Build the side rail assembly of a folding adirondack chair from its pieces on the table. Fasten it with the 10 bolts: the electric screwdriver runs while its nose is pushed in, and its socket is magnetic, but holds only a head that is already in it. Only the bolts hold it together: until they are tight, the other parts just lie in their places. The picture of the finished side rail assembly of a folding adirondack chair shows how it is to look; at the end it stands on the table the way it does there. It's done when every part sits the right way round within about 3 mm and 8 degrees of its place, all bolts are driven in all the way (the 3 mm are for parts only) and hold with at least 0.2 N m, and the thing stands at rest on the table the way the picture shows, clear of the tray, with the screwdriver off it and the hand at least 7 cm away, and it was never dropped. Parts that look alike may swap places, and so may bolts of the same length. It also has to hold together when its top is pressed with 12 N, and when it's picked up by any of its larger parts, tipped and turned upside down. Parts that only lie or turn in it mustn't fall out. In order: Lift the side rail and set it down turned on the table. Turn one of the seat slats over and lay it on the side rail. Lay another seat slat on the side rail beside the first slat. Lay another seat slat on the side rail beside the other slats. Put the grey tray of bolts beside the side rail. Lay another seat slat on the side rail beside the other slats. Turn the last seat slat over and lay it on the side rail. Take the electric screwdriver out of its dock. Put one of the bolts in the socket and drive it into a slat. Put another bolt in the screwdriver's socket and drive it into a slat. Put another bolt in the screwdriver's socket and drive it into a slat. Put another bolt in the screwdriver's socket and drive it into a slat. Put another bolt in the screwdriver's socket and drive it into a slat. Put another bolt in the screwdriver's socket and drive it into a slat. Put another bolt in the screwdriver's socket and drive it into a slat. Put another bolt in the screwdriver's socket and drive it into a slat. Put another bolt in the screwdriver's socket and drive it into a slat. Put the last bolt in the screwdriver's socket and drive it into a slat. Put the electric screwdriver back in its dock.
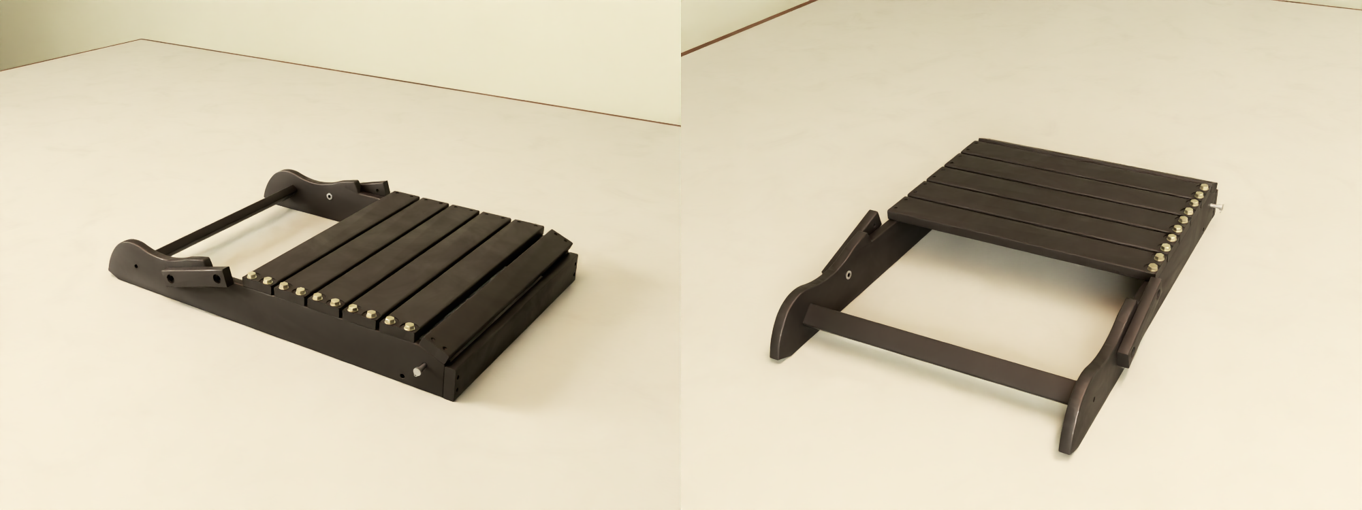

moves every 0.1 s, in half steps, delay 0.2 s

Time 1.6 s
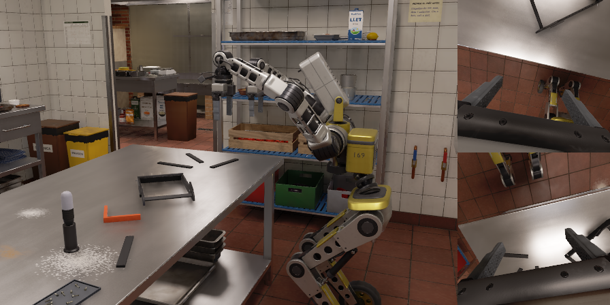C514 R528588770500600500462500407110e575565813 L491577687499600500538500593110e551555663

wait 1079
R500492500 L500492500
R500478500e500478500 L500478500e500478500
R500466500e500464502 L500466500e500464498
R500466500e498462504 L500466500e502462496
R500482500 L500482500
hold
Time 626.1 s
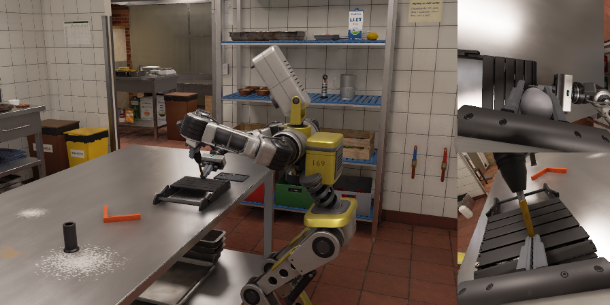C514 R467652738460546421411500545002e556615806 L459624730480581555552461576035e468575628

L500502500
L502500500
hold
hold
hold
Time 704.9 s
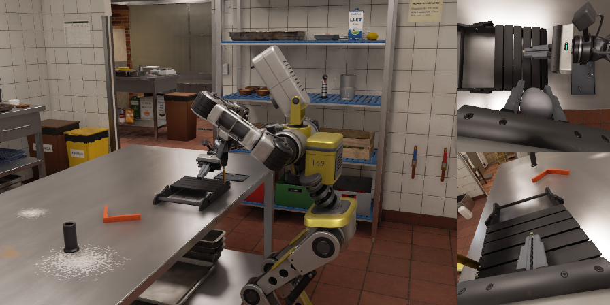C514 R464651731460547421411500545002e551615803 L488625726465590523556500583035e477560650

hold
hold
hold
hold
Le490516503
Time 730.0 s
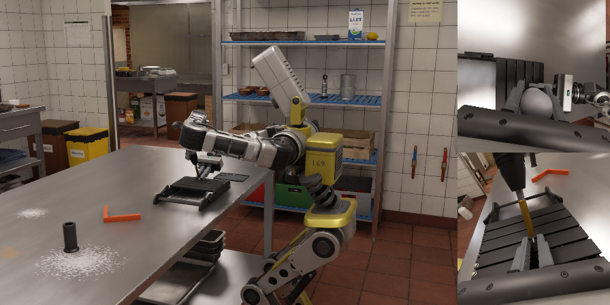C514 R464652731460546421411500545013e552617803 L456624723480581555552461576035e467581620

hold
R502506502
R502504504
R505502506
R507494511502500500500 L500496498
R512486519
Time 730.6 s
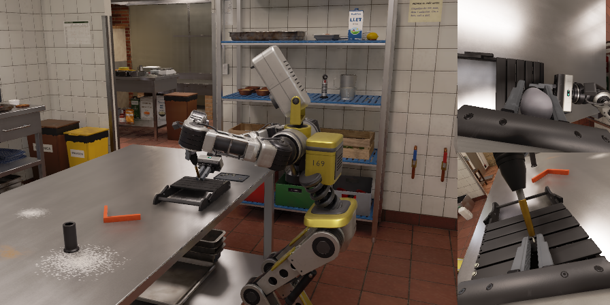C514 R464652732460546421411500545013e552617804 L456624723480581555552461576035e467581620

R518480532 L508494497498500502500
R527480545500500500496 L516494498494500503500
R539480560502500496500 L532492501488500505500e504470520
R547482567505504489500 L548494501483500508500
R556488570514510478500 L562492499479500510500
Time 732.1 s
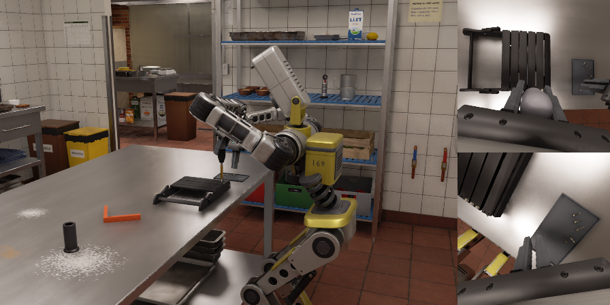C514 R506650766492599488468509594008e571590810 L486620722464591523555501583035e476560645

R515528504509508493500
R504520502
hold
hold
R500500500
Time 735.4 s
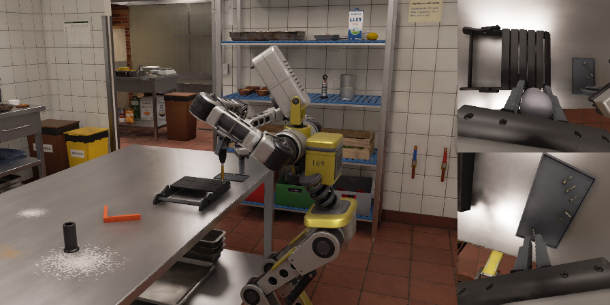C514 R511657768501600500480500598008e568590810 L487621722465591523555500583035e476560645

hold
hold
hold
hold
hold
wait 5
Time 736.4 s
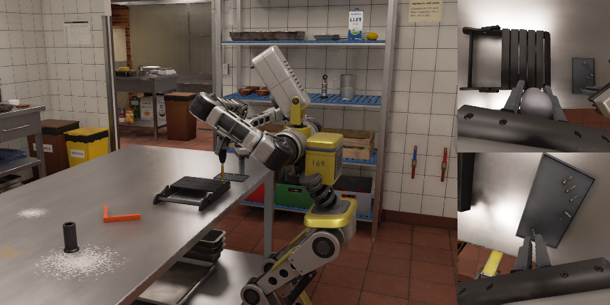C514 R511657768501600500480500598008e568590810 L487621722465591523555500583035e476560645

hold
hold
hold
hold
hold
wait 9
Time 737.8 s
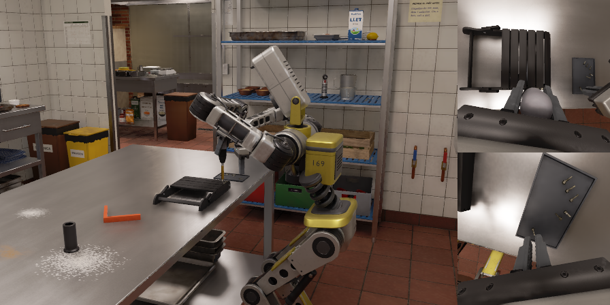C514 R511657768501600500480500598008e568590810 L487621722465591523555500583035e476560645

hold
hold
hold
hold
hold
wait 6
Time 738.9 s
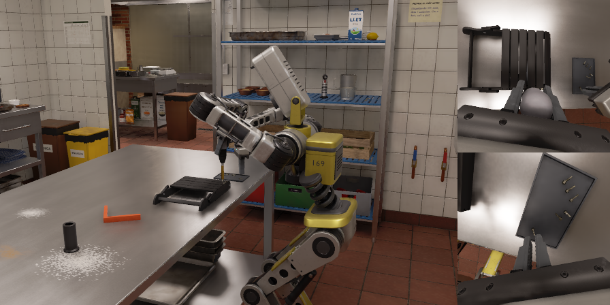C514 R511657768501600500480500598008e568590810 L487621722465591523555500583035e476560645

hold
hold
hold
hold
hold
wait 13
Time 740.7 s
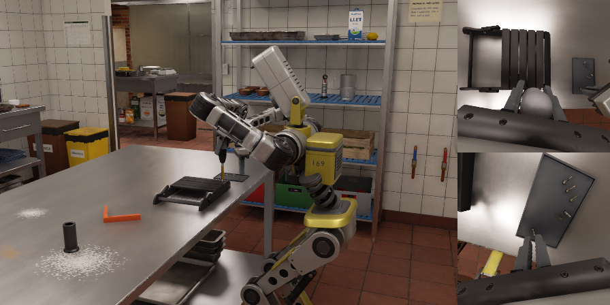C514 R511657768501600500480500598008e568590810 L487621722465591523555500583035e476560645

hold
hold
hold
hold
hold
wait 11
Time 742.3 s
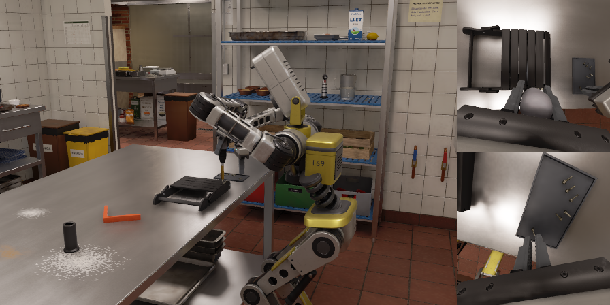C514 R511657768501600500480500598008e568590810 L487621722465591523555500583035e476560645

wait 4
R500502500 L500500500
R500506500 L500502500
R502512500 L500506500
R502520500 L500508500
R502522500 L500506500
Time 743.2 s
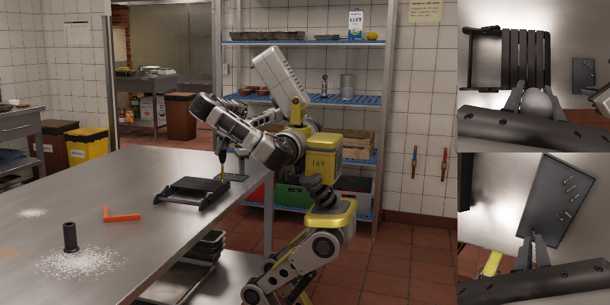C514 R511658768501600501480500598008e568591810 L487621722464591523555500583035e475561645

R502520502 L500504500
R500514502 L500502500
R500510502e498496498 L502502500
R500504500500500500503
R500500500500500500503
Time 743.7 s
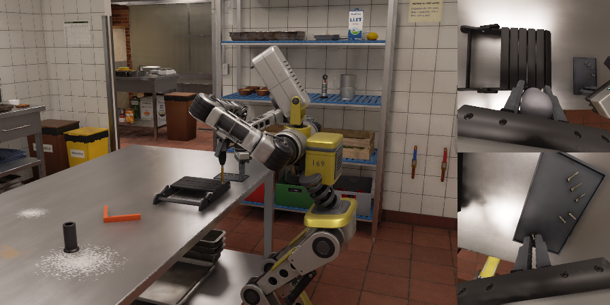C514 R512663768501600500480500598008e568592810 L487623723465591523555500583035e475561646

R500500500500500500503 L500500500
R500500500500500500496 L500502500
hold
hold
R498500500
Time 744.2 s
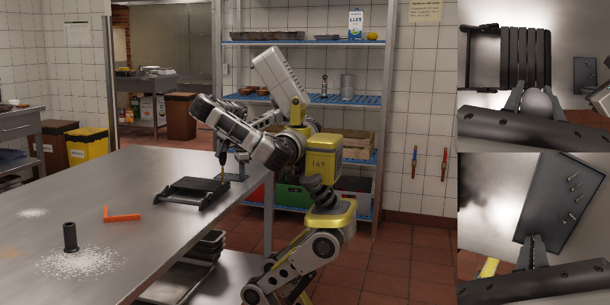C514 R512663768501600500480500598004e568592810 L487624722465591523555500583035e475562646

R496500500 L500498500500500502500
R494500499
R494500499
R494502499
R496504498
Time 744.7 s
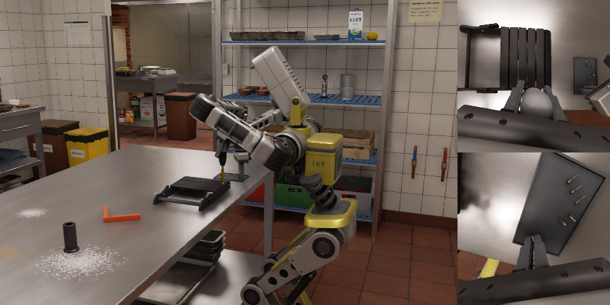C514 R511663768501600500480500598004e567592810 L487624723464590523555500583035e475562646

R498504498
R500504500
R500504500
hold
hold
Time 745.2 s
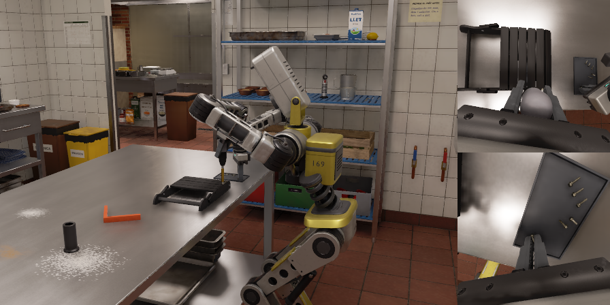C514 R510664768501600500480500598004e566592809 L487624723464590523555500583035e475562646

hold
R498502500500500500495
hold
hold
hold
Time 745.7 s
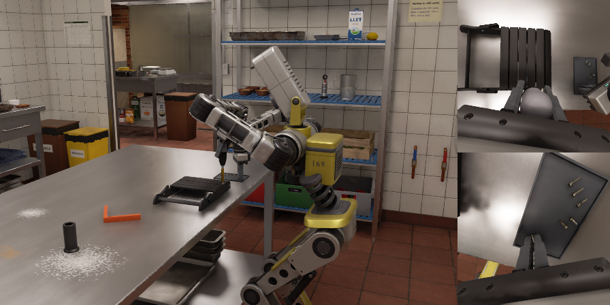C514 R510664768501600500480500598002e566592809 L487624723464590523555500583035e475562646

hold
hold
hold
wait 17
R500498500
R500490500
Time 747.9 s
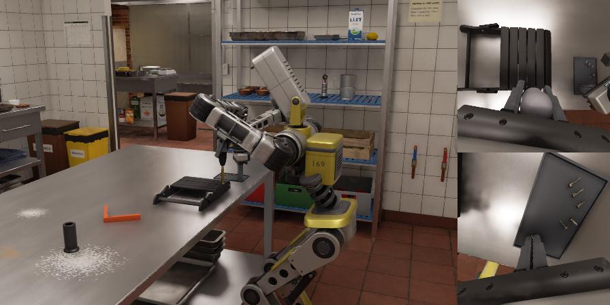C514 R510664768501600500480500598002e566592809 L487624722464590523555500583035e475562646

R496480498498498502500 L500500500
R487468495491490507500 L500502500
R473462491481482514500
R452462483468470524500 L502502500
R437466475459458535500 L502502500
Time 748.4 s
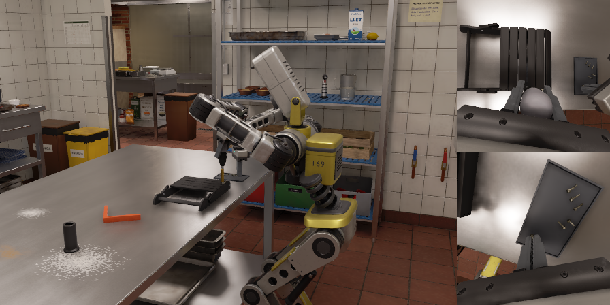C514 R507658767496600494474505596002e568591810 L487624723464590523555500583035e475562646

R426470468452450543500 L500502500
R422470464449448550500
R422470462450450556500 L500500500
R425474456454456561500 L500502500
R432480447460462563500
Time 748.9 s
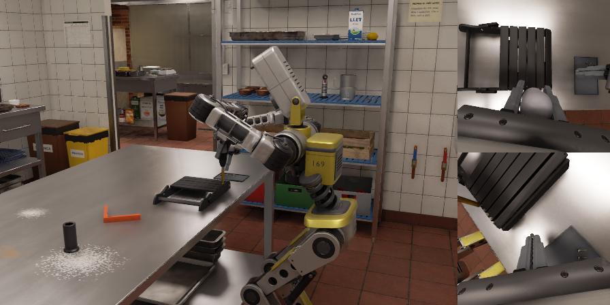C514 R488649759473581447430521569002e571599811 L487625723464590523555500583035e475562646

R437486438466470556500e467552489
R440492428474480541500 L498500500
R444500424485488526500
R454510428493494513500
R465516439
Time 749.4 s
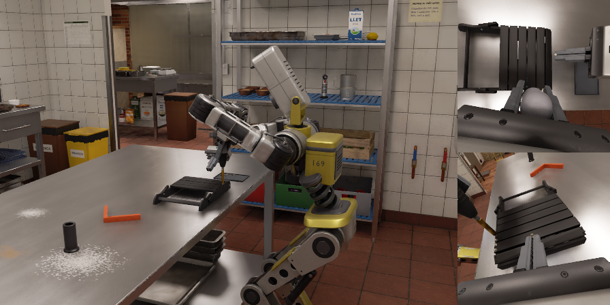C514 R471646742461548422411502546002e561612808 L487625723464591523555500583035e475562646

R475520454
R485520469
R492516483
R495510490
hold
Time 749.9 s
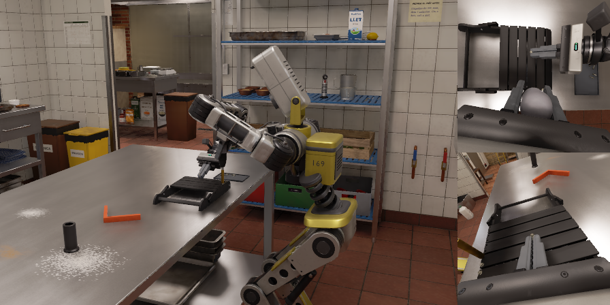C514 R465650731461547421411500545002e552615804 L487625723464591523555500583035e475562646

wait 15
L500502500
L500506500
L500510500
L500510500
L500508500
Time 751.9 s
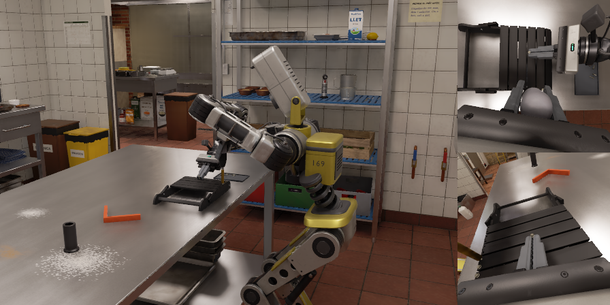C514 R464651731460547421411500545002e551616803 L487625723464590523555500583035e475562646

L500508500
hold
hold
hold
L498508500e490518501
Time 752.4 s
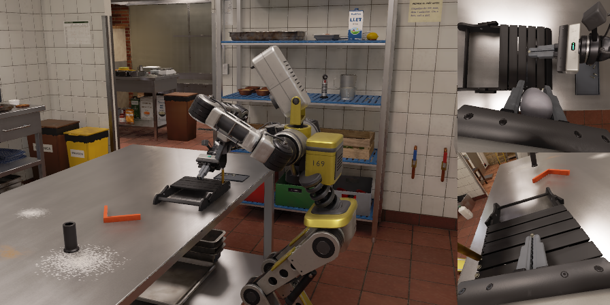C514 R464651731460547421411500545002e551616803 L487626722464590523555501583035e475562647

L498510500
L498512500
hold
hold
R500504502
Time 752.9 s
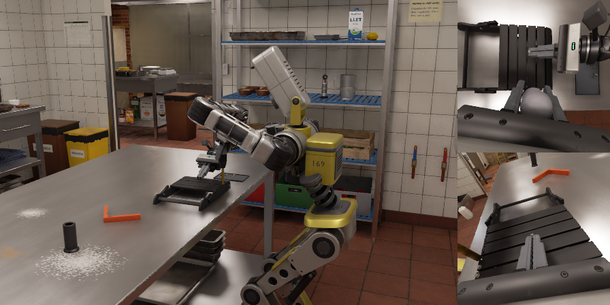C514 R464651731460547421411500545002e551616803 L487626722464590523555500583035e473564647

R500506502 L498510500
R500508502 L498512500
R500508502
R500506502
R500506502
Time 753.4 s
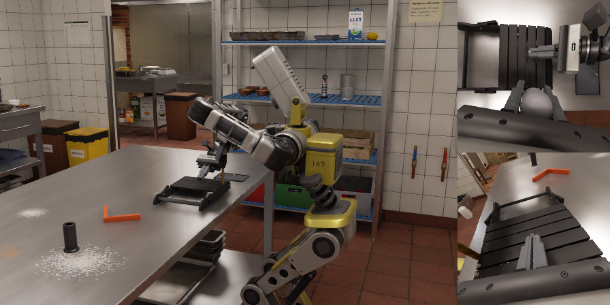C514 R465652731460547421411500545002e552617803 L487627722464590523555500583035e473564647

R500508504
hold
L498512500
hold
hold
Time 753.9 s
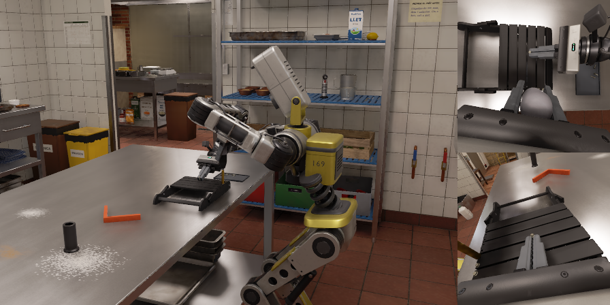C514 R465652731460546421411500545002e552617803 L487627722464590523555500583035e473565647

hold
hold
hold
hold
L498512500
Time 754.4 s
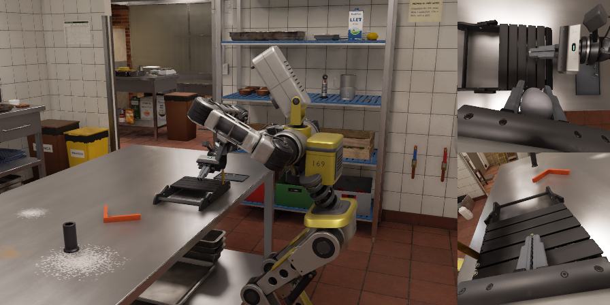C514 R465652731460546421411500545002e552617803 L487627722464590523555500583035e473565647

hold
hold
hold
hold
hold
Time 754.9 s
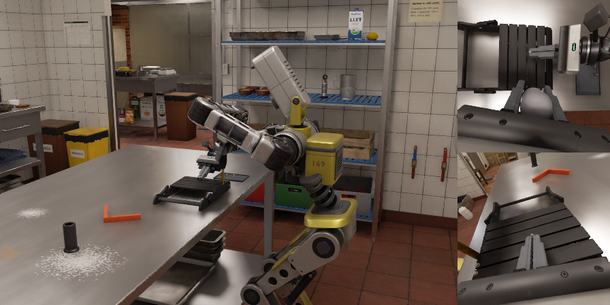C514 R465652731460546421411500545002e552617803 L487627722464590523555500583035e473565647

hold
hold
hold
hold
L498512500
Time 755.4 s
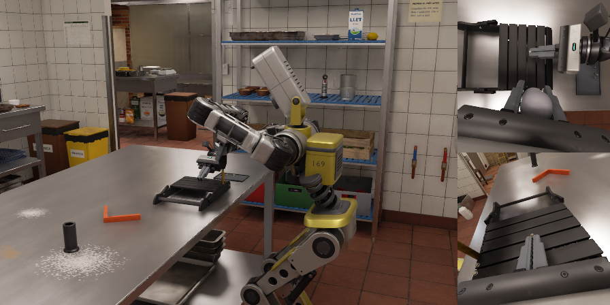C514 R465652731460546421411500545002e552617803 L487627722464590523555500583035e473565647

hold
hold
hold
hold
hold
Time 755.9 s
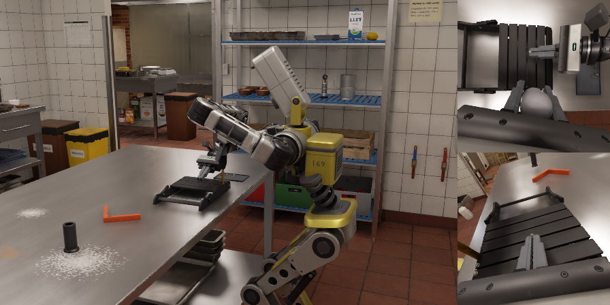C514 R465652731460546421411500545002e552617803 L487627722464590523555500583035e473565647

hold
hold
hold
R500508502 L500512500
hold
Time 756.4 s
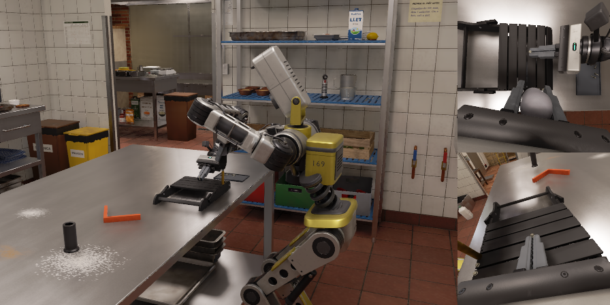C514 R465652731460546421411500545002e552617803 L487628722464590523554500584035e473565647

hold
L498512500
hold
hold
hold
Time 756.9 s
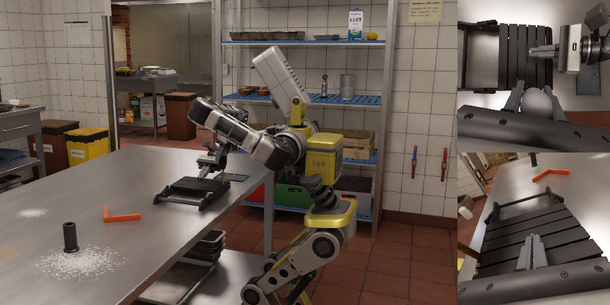C514 R465652731460546421411500545002e552617803 L487628722464590523555500583035e473565647

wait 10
L500510500
L500508500
L498504500
L498496500
L498488500
L496480498
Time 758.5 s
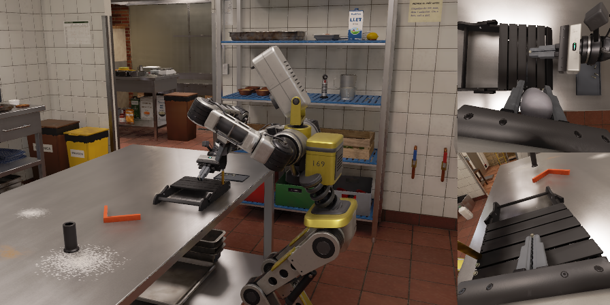C514 R465652731460546421411500545002e552617803 L487627722464590523555500583035e473565647

L492470499502500500500
L482470498506500497500
L468474497512500495500
L453480497515500492500
L441486496519500490500
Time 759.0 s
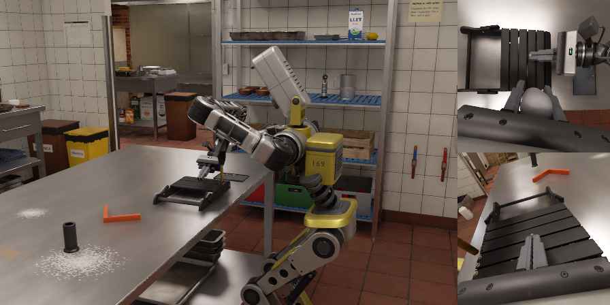C514 R465652731460546421411500545002e552617803 L484621722465590526555497583035e473565641

L433492497521500490500
L431496495523500489500e487536439
L433498495523500489500
L437498495521500490500
L445500496519500490500
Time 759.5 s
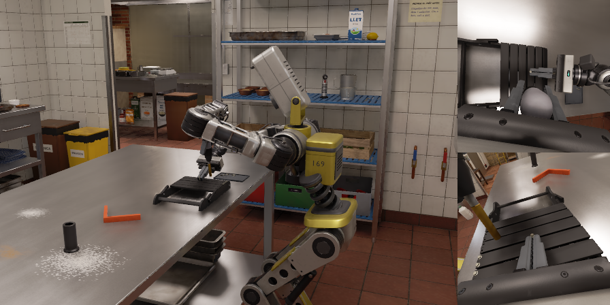C514 R465652731460546421411500545002e552617803 L468619721474587542554477581035e469574626

L456500499515500492500
L468502501512500495500
L480504504
L490504503504500500500
L498502502502500500500
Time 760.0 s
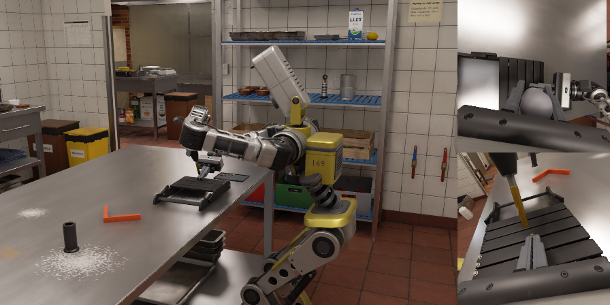C514 R465652731460546421411500545002e552617803 L456619721480582554552462576035e468581619

L500500500
hold
hold
hold
hold
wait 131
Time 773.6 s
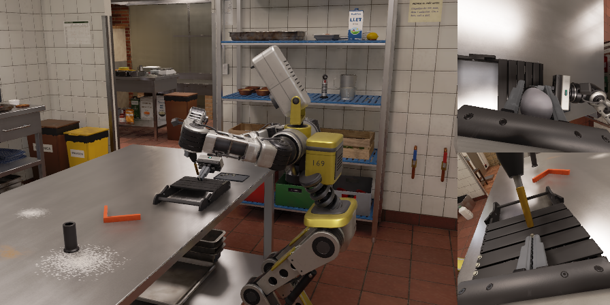C514 R465652731460546421411500545002e552617803 L455620721480581555552461576035e467582619

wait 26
L500502502
L502506504
L505510506
L507512505
L505510506
L502508504
L500506502
